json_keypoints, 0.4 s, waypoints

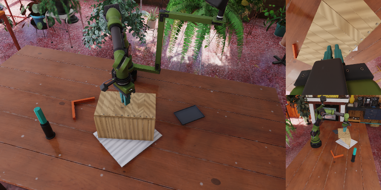R 404 148 206, -5 4 -100, 55 83 0, 12. Camera 1028 377 887, -70 -17 -70, -25 97 2
{"arm": {"points": [410.0, 143.5, 326.1, 395.5, 134.8, 206.2, 412.9, 161.2, 206.4]}}

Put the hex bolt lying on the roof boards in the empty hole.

{"arm": {"points": [440.3, 125.1, 308.9, 425.8, 116.4, 189.1, 443.1, 142.9, 189.2]}}
